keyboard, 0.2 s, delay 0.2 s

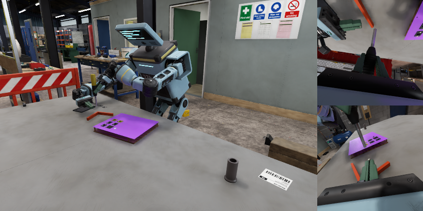R -480 450 1291, 71 25 -66, -69 8 -72, 2. L -428 322 1250, -59 70 -41, 57 0 -82, 30. Base. Camera 523, 0 32 95, 100 0 0

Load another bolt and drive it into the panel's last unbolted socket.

R> d15 s12 q1 j1 x2 L> x30
